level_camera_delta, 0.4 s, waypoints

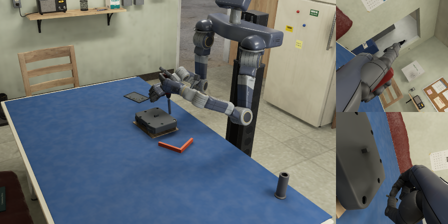R -74 868 1828, -60 79 14, -51 -24 -82, 0, tips 18 39 106, 19 52 108, 7 43 68, -10 41 61, -21 40 55. L -1 633 1670, -32 -23 92, 93 11 35, 0, tips 68 -94 79, 22 -47 90, 5 -37 81, -11 -32 68, -28 -39 73. Base. Camera 1728, 1 45 89, 100 -2 0

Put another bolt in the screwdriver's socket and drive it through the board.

R531500434509477516500t501507497i502492495m500500501r500500500l500500500 L487496486499488497501t496499501i500502496m500499494r499498496l500500497 B500500500
